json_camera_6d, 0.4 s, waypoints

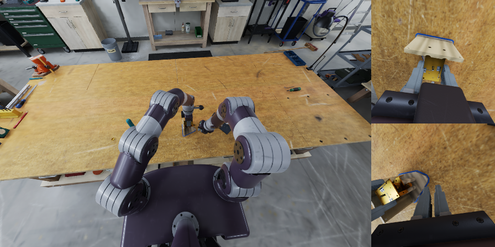R 110 43 893, -26 23 94, 90 41 15, 12. L 20 -10 887, 3 54 84, -8 -83 55, 38. Base. Camera 846, 0 -54 -84
{"right": {"position": [0.110, 0.043, 0.893], "rotation": [0.351, -0.881, 0.317, 0.899, 0.412, 0.151], "gripper": 0.012}, "left": {"position": [0.020, -0.010, 0.887], "rotation": [-0.997, 0.081, -0.016, -0.076, -0.835, 0.545], "gripper": 0.038}, "base": [0.000, 0.000, 0.000]}

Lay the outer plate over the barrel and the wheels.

{"right": {"position": [0.110, 0.043, 0.894], "rotation": [0.350, -0.882, 0.316, 0.899, 0.411, 0.150], "gripper": 0.012}, "left": {"position": [0.018, -0.009, 0.889], "rotation": [-0.997, 0.081, -0.017, -0.077, -0.835, 0.545], "gripper": 0.028}, "base": [0.000, 0.000, 0.000]}
